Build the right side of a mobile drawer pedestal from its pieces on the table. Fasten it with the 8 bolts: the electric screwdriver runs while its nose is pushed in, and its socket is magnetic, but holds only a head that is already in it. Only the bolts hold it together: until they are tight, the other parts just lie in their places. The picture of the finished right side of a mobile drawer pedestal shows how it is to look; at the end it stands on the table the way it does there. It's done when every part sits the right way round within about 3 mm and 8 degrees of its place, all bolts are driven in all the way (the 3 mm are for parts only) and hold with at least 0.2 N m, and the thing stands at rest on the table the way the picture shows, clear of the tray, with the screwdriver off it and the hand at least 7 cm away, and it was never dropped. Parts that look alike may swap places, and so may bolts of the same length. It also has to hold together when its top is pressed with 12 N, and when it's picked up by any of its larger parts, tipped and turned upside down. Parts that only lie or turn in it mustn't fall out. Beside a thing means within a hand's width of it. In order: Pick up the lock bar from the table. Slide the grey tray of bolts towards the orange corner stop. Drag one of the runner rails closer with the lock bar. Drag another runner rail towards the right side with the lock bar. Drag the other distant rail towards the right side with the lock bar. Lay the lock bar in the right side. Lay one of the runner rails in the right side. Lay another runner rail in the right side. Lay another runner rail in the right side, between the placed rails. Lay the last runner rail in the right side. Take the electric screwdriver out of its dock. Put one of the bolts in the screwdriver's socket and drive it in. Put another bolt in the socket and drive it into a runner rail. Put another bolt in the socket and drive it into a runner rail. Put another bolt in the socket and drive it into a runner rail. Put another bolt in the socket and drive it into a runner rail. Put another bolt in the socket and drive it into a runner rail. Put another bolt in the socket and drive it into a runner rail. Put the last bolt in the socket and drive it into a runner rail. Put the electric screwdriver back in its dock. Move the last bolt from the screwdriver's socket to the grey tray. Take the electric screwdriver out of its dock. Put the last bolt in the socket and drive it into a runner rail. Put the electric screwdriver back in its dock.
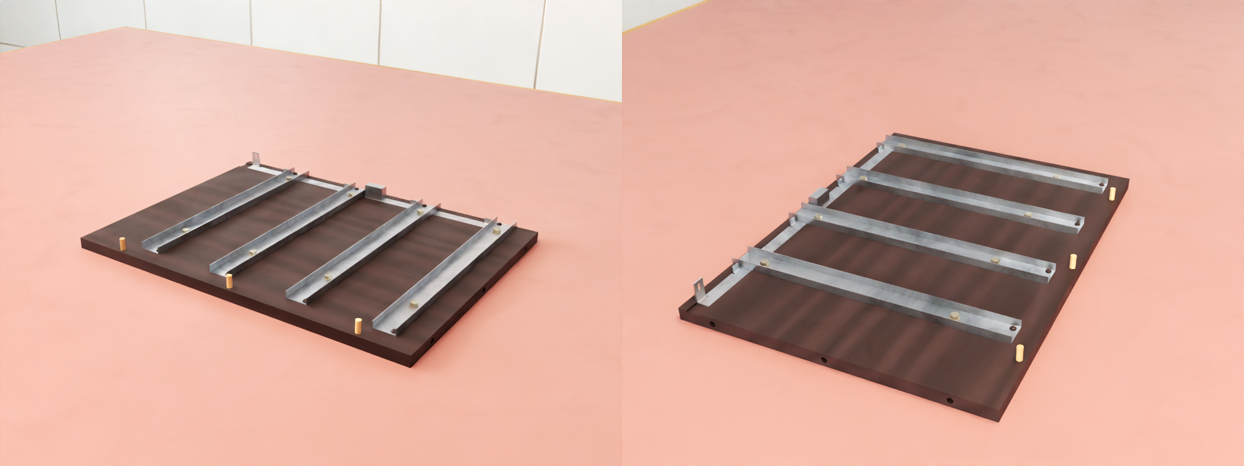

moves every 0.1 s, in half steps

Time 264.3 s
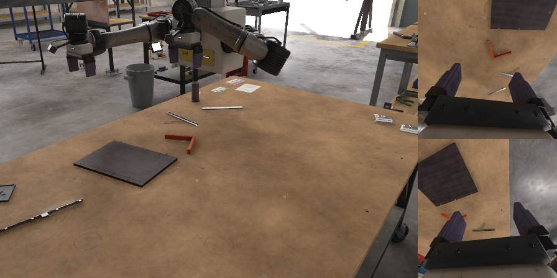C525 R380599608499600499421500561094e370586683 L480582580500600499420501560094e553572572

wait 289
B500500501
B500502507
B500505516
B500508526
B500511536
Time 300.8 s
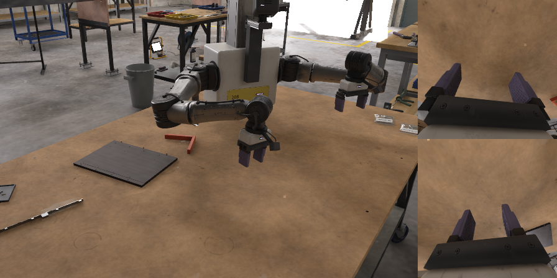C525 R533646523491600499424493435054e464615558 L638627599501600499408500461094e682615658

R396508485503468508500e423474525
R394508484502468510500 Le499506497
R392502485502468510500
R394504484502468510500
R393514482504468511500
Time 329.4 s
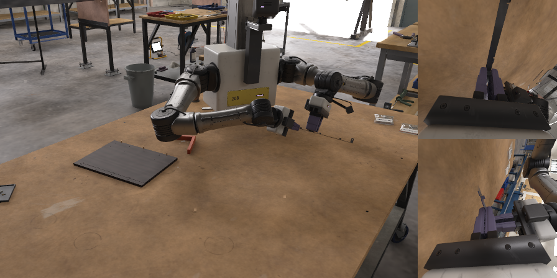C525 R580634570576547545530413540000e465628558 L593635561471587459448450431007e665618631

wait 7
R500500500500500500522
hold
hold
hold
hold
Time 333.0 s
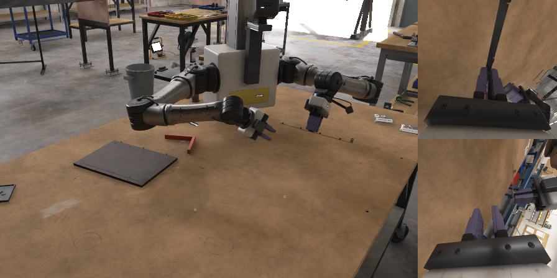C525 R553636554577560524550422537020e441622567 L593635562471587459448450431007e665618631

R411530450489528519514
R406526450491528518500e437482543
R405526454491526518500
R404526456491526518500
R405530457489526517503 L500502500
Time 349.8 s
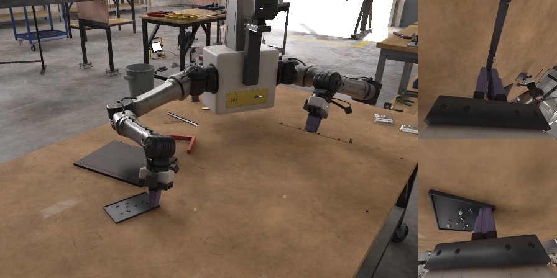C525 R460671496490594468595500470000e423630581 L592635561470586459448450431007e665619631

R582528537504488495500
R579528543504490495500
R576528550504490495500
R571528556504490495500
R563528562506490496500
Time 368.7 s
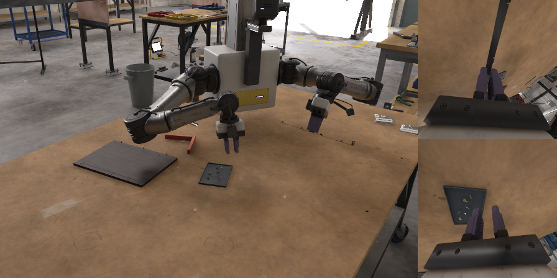C525 R523655560512598488599489510026e440636570 L594636563469588464465455418007e666620631

R525474517541540480500 L511510519531454524500
R534462517547544476500 L509508518536448526500
R540454517550548475500 L507506517539446530500
R548444512552550474500e516498490 L506504516537446529500
R551438505553550472500 L506504516534450525500e509504513
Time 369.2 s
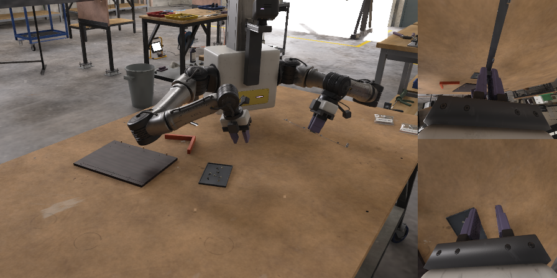C525 R533644564535591520588474461032e444637568 L596638569461589477516482403007e667623634

R554430495553550472500e520500490 L504502511528460520500
R553426486552550474500 L502500505521468517500e505502507
R553424477552550474500 L500504504516478512500
R555416469551548473500 L503494504509486509500
R549430464545542475500 L502502501505494504500
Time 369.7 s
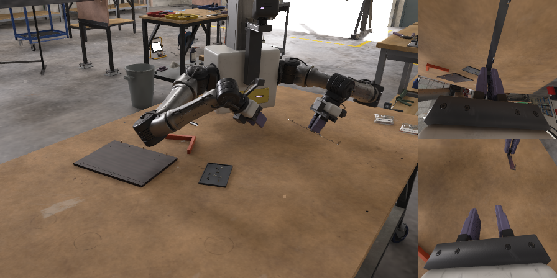C525 R547623558567565535556486418032e450637565 L596638570455587481539500408007e669624636

R543436465539538479500
R545456475530530483500
R553480488521522488500
R558508504512512494500
R559524515505504498500
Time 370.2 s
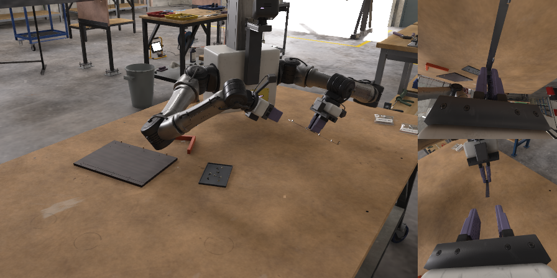C525 R560617555580550532538500407032e457638563 L596638570455587481539500408007e669624636

R547526518
R533520514
R515512505
R504504500
R500500500
hold
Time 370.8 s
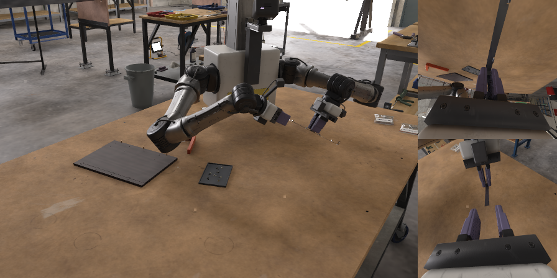C525 R566621557580550532538500407032e462641562 L596638570455587481539500408007e669624636

hold
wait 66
R505506503
R516512508
R527518513
R533522514
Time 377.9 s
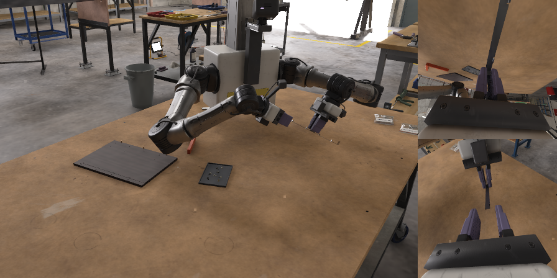C525 R569623558580550532538500407032e464642561 L596638570455587481539500408007e669624636

R532522511
R528520511
R518514509e508502497
R509506504
hold
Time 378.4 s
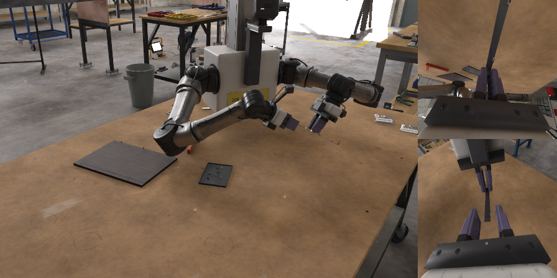C525 R575627561580550532538500407032e468644561 L596638570455587481539500408007e669624636

hold
hold
R500500500500500500468
hold
hold
hold
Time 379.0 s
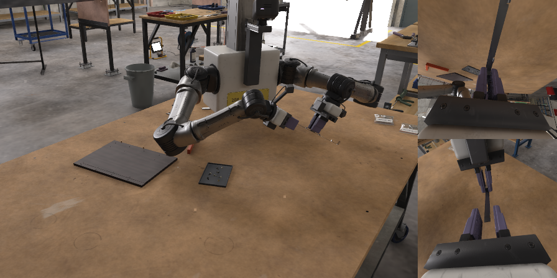C525 R575627561580550532538500407021e468644561 L596638570455587481539500408007e669624636

hold
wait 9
L500500500500500500522
hold
hold
hold
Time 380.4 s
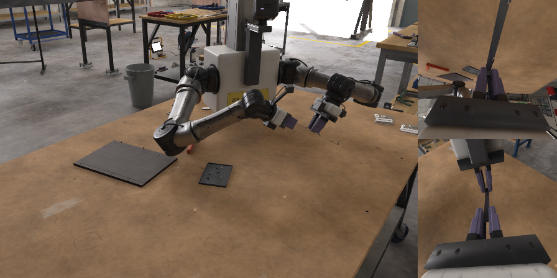C525 R575627561580550532538499407010e468644561 L596638570455587481538500408008e669624636

hold
R500500500
hold
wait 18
L502494501
L508482502
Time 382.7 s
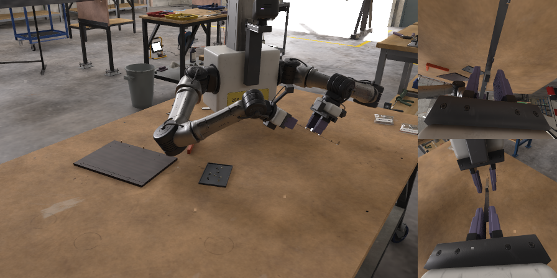C525 R575627561580550532538500407010e468644561 L596638570455587481538500408029e669624636

L519468507500502500500
L533458518499508497500
L542460529497516492500
L537482538496526489500
R497500496498502499500 L531508542496534489500
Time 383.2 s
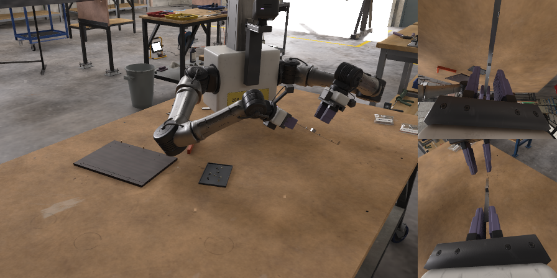C525 R575627561580550532538499407010e468644561 L604629576457589484528497404029e672620640

R484498483495506502500 L528518543494536488500
R469494467489510504500 L528516543495536487500
R450488447482516505500 L530516539495536487500
R437486432475522506500 L532516535495536487500
R429486426472524507500 L534516536495536487500
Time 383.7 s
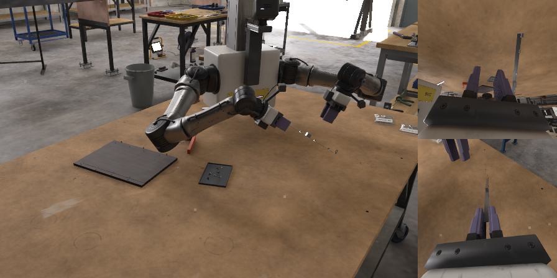C525 R566625551581556517527489404010e459640562 L612634586463593493495491401029e677621647

R425488426472524507500 L535516537497536488500
R423488425473524509500 L536516535496536489500
R421488424472522511500 L537516533494534488500
R418486425472520513500e447468519 L535516533495536487500e516496532
R417488429473520514500 L536516531495536487500
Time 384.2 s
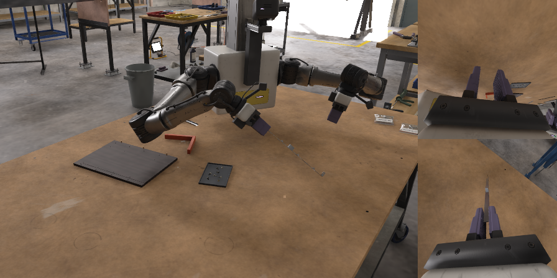C525 R545622531576563485510466406010e445633566 L622638595473596500463489408029e681622655

R414488434474518516500 L537514529495536487500
R412490439474518516500 L539514530495534487500
R410488443473516518500 L540512528495534487500
R409492445475516519500 L537512525495536487500
R408494442476516522500 L536512522495536487500e511486532
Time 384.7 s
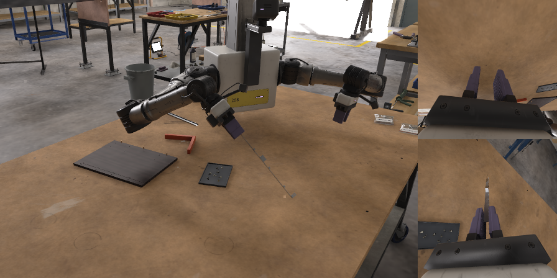C525 R525619517564567462503448415010e433627572 L631641601484599502437491423029e684622663

R406496441476514522500 L536512522495536487500e511478537
R406498446476512522500e465486526 L541510522494534488500
R405504452477512524500 L541512520494534488500e510496534
R405502457479512525500e472498522 L540510519497534488500
R404494456479512525500 L537502516497532488500
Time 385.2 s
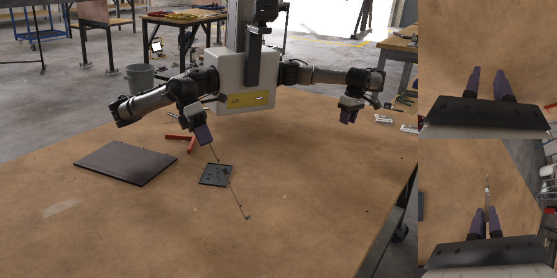C525 R498619502542568440507431428010e424625579 L642644607496600501414497450029e686619672

R403498453480512528500 L527504509497524492500
R401508457482510529500 L515508505498516495500
R398506462483510530500 L507502503
R397508466483510530500
R398510466484510532500
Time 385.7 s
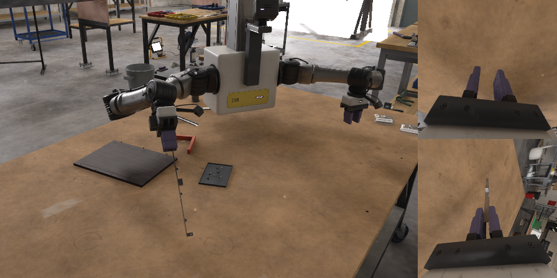C525 R472620491518565426520424438010e418622585 L646645608501600499408501461029e687619676

R396512467486510533500
R399516471486508533500
R397518475488508534500
R396518476489508537500
R396518476491506538500
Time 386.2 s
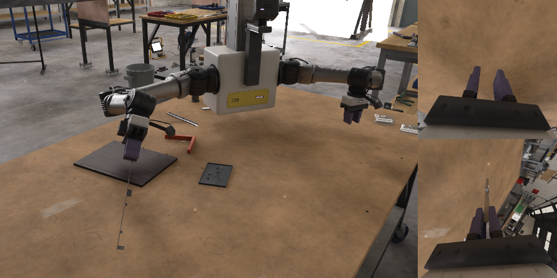C525 R445624484493558419539426445010e413621591 L646645608501600499408501461029e687619676

R396522476493506537500
R400524478493506537500
R402526482495506538500
R403526484495506538500e493496510
R405526485498506537500 Le500506500
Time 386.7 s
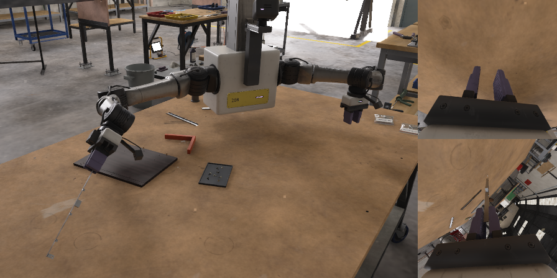C525 R419630479471547417559441446010e410621595 L646645608501600499408501461029e687619676

R408528484500506538500
R409532485501506538500
R412530489501506538500
R412532489504506538500
R412532489506506538500
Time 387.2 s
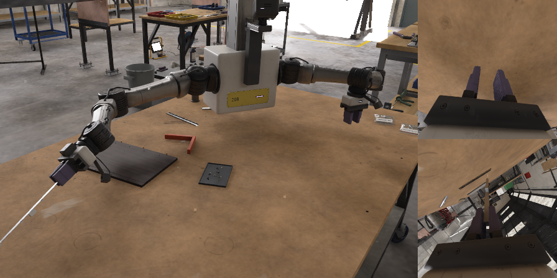C525 R395638475452535419573465441010e411623594 L646645608501600499408501461029e687620675

R413534491506506538500
R417538493507506537500
R420538495507506537500
R431534496507506532500
R448524497504506524500
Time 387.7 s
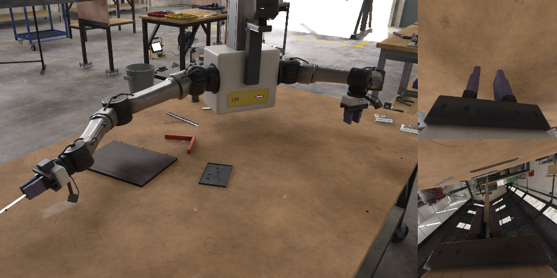C525 R375647473440523424577491437010e416629588 L646645608501600499408501461029e687620675

R467516495504504515500
R486508498501502507500
hold
hold
hold
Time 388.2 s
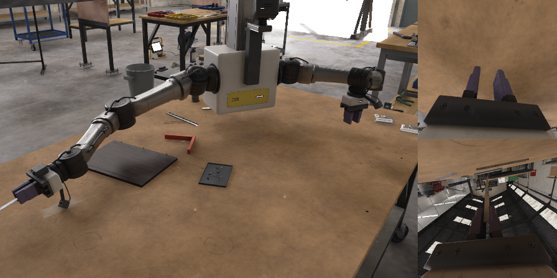C525 R369650473436519426576500435010e419631586 L646645608501600499408501461029e687620675

hold
hold
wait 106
R502508501
R503520504
R505528504499500502500
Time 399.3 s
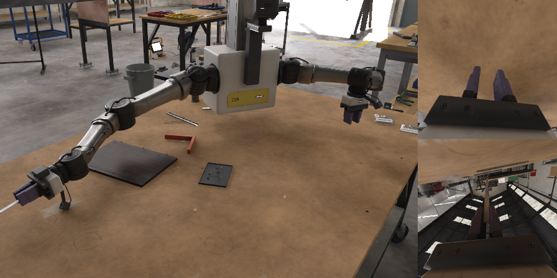C525 R369651473436519426576500435010e418631586 L646645608501600499408501461029e687620675

R505528504
R506524505e496500505
R511516510501500498500
R518506518
R529498527503498499500
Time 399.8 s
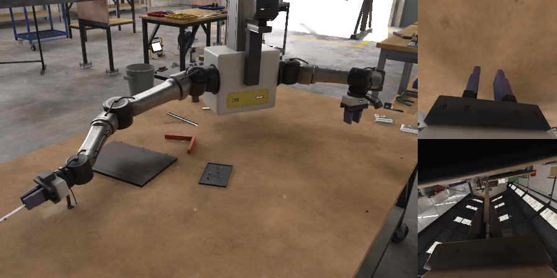C525 R372656476436519426576500435010e416631589 L646645608501600499408501461029e687620675

R539494534504498497500
R543494536504498497500
R544496532501496498500
R547498527501496498500
R548498525501496498500
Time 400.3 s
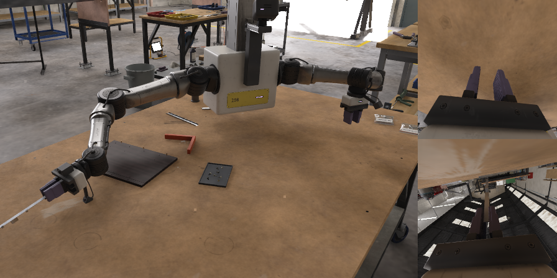C525 R384655485438521424577500437010e408626598 L646645608501600499408501461029e687620675

R551500523500496500500
R550498520500494500500
R550498515500494500500
R535490510500496500500
R515478501
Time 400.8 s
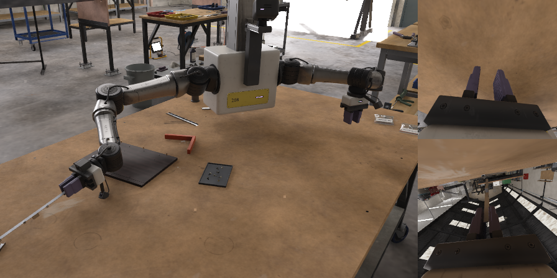C525 R396654489441522422580500440010e405623602 L646645608501600499408501461029e687620675

R499466497
R497462496
R498472499
hold
R500498500
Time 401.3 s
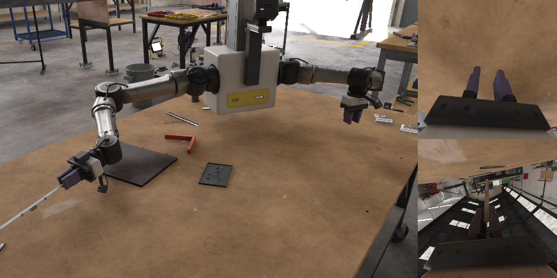C525 R395648489441522422580500440010e405621603 L646645608501600499408501461029e687620675

hold
hold
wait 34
R497500492
R493502477
R488502452499498502500
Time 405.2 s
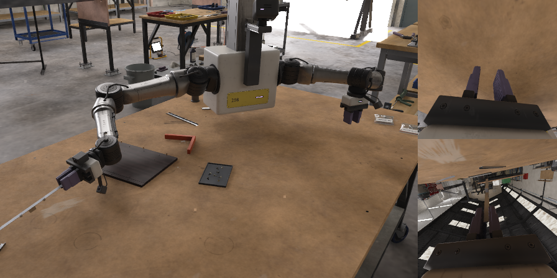C525 R394648487441522422580500440010e406622601 L646645608501600499408501461029e687620675

R486504424497496501500
R483504407497496501500
R482504400496496503500
R481508411496496503500
R486518438
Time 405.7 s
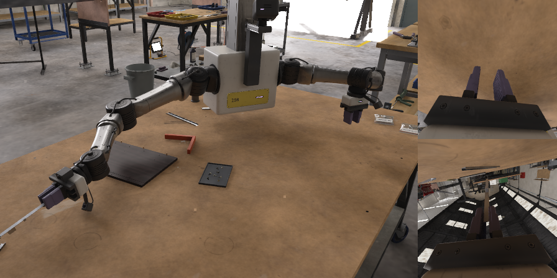C525 R389650465444520420582499443010e422632583 L646645608501600499408501461029e687620675

R492526465499498502500
R497530488
R500528500
R503524504
R517516502500498500500
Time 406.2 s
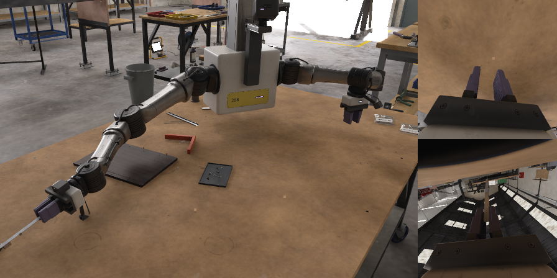C525 R389656460444519419582500443010e429636577 L646645608501600499408501461029e687620675

R537506502501496498500
R549498504503494499500
R555496506503494499500
R556494509503494499500
R553494514501494498500
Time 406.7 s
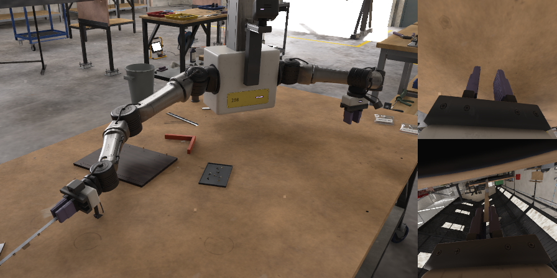C525 R401656462448521417585500447010e425635581 L646645608501600499408501461029e687620675

R550494520503494499500
R548496525503494499500
R546496529501494498500e473482523
R543498534501496498500
R543498536501496498500
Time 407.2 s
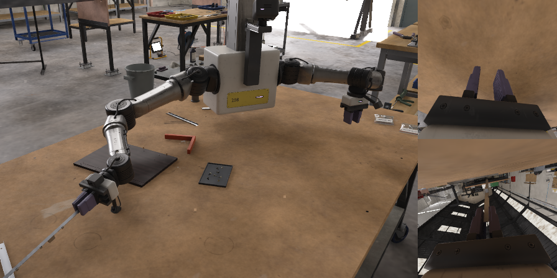C525 R413655469452522415587500451010e418632587 L646645608501600499408501461029e687620675

R540502537
R536502540500496500500
R537502542
R533500542500498500500
R528500543500498500500
